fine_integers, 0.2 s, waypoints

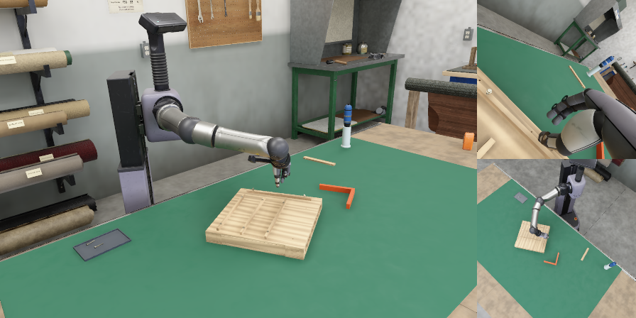R 442 -463 93, -3 11 -99, 50 86 8, 20, tips 13 23 104, 20 55 105, 6 55 105, -8 34 55. Base. Camera 141 -1625 654, 13 92 -37, 99 -15 -4
44157,-46317,9253,-7911,-29815,-1522,1960,1261,2288,10431,1962,5503,10516,554,5512,10531,-827,3394,5529,0,0,0

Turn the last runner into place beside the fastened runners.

43977,-46553,7835,-7923,-29786,-1516,1960,1256,2275,10433,1981,5524,10502,518,5496,10538,-827,3404,5515,0,-41,1
